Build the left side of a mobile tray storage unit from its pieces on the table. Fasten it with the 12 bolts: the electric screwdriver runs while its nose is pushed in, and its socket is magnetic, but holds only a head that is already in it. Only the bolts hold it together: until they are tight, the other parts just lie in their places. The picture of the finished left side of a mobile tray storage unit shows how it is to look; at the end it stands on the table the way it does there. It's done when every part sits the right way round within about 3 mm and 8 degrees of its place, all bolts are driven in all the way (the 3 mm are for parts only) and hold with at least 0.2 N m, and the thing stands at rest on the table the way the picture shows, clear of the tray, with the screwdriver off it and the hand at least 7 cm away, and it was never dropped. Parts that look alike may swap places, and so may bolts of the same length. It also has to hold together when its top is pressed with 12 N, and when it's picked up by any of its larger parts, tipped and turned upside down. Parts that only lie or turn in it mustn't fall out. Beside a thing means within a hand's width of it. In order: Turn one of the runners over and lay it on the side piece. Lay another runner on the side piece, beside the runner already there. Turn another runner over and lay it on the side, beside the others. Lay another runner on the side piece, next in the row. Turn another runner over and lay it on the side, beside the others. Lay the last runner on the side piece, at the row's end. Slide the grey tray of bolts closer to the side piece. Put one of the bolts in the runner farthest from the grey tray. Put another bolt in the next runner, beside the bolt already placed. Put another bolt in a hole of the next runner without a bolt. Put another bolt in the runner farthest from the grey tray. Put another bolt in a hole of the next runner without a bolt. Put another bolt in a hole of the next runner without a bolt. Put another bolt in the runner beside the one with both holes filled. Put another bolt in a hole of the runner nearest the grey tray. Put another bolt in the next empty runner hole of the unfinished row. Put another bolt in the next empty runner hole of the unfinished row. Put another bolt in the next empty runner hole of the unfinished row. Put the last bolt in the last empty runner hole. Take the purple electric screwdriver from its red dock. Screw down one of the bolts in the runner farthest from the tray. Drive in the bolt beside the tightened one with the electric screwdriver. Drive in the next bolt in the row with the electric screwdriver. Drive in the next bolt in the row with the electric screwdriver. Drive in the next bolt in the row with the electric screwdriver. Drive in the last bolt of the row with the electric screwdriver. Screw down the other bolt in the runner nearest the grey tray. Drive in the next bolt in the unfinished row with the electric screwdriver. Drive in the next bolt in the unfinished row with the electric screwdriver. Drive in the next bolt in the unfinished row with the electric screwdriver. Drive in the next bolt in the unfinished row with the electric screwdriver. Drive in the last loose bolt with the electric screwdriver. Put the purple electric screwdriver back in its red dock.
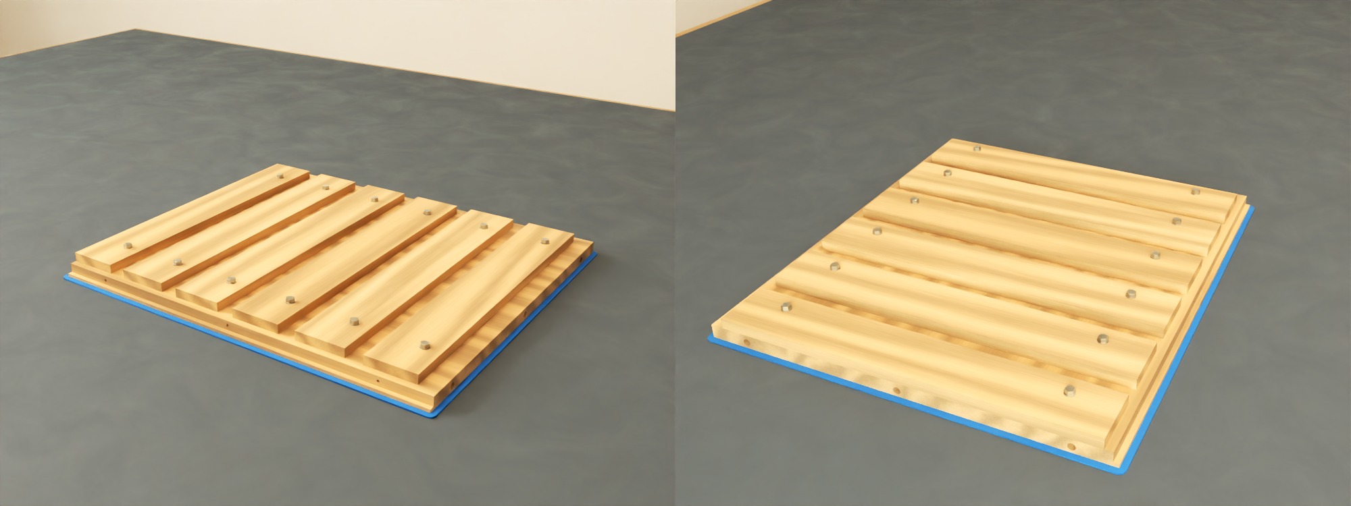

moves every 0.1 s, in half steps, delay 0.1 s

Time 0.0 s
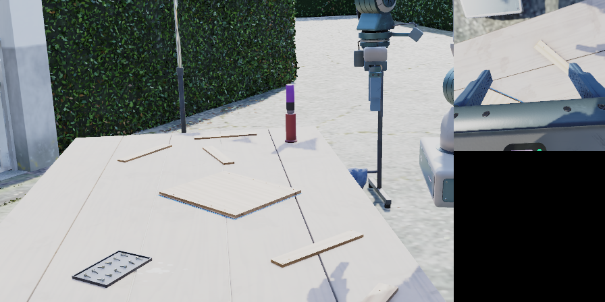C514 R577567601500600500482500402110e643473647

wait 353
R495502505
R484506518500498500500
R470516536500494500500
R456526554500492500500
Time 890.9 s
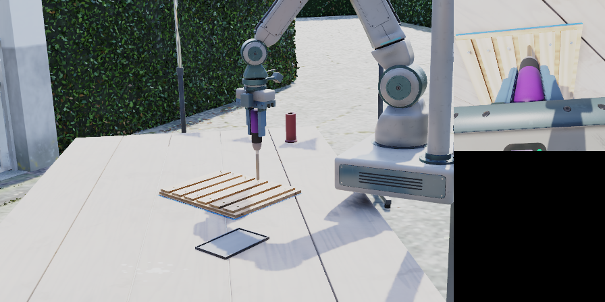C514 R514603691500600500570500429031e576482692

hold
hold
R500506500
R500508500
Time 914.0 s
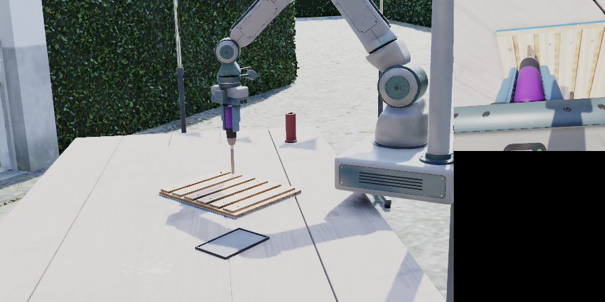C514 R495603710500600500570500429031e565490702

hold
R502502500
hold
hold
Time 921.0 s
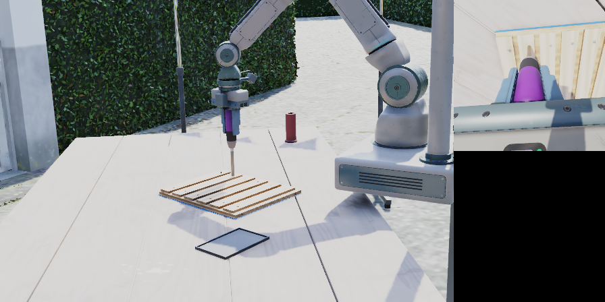C514 R495605710500600500570500429031e564491702

Re498504509
hold
hold
hold
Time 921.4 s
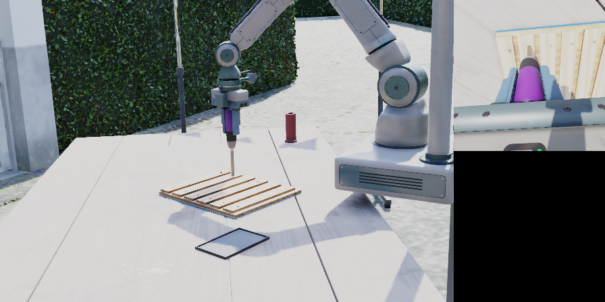C514 R495605710500600500570500429031e564491703

hold
hold
hold
R502504500
R502494500
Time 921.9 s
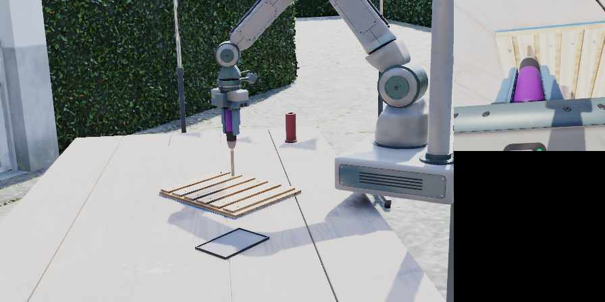C514 R495605710500600500570500428031e564491703

R502480501
R496470507
R485462516
R466474531
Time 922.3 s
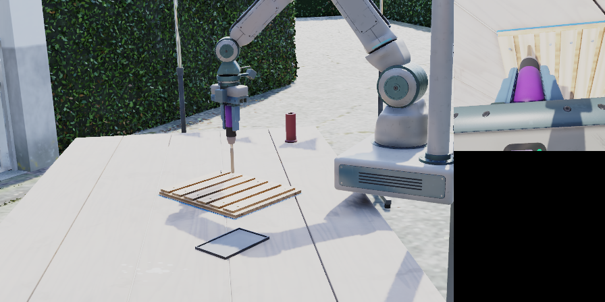C514 R495601711500600500570500429031e566490703

R455492544
R461506543
R477510531
R489510513
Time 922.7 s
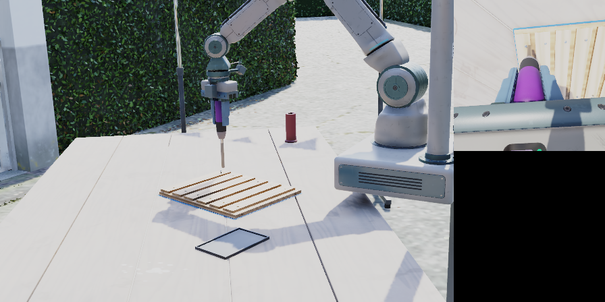C514 R488600718500600500570500428031e562493706

R496510501
R499508496
R500506498
R500504500
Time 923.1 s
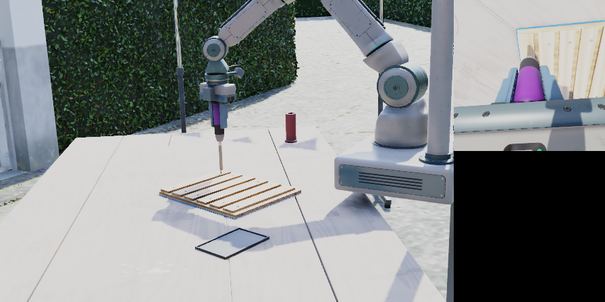C514 R487602719500600500570500428031e560495708

R500506500
R502506500
R502510500
hold
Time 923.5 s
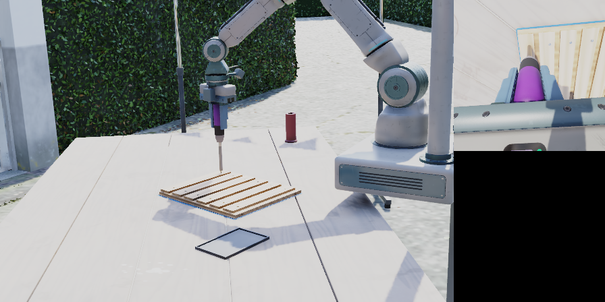C514 R487603719500600500570500429031e560495708

hold
R500506500
hold
hold
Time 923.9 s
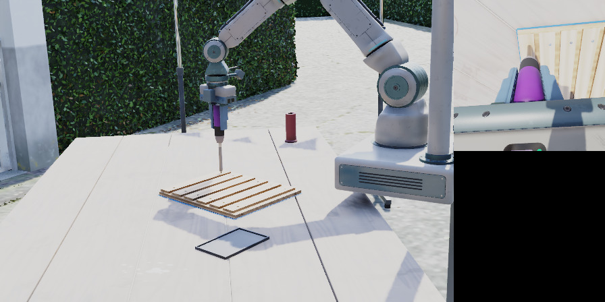C514 R486603719500600500570500428031e560495708

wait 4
R502506500
R502508500
hold
R500508500
hold
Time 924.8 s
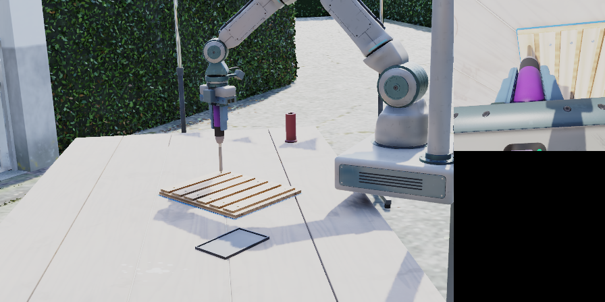C514 R487603719500600500570501429031e560496708

R501508498
R502508500
R502508500
R500510500
